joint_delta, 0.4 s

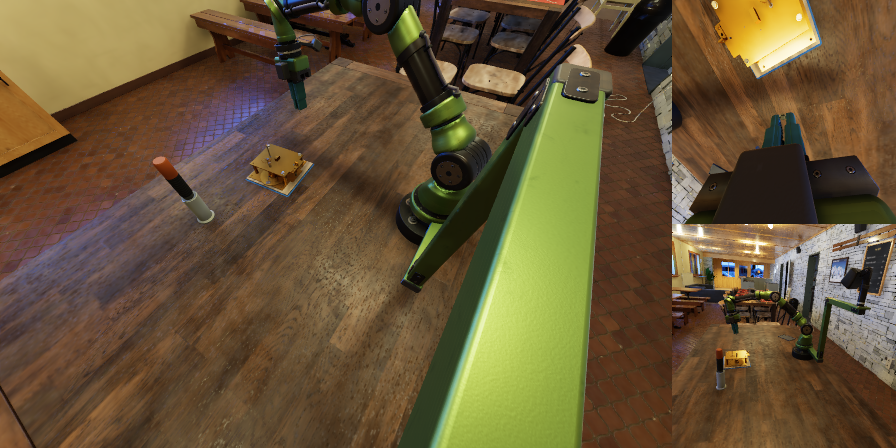R joints 14 44 6 61 -34 105 -122, 493 -82 156, -18 8 -98, 97 -17 -20, 8. Camera 19 441 534, 30 -46 -83, -84 -55 0

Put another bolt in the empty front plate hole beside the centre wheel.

R461536568477548440458492
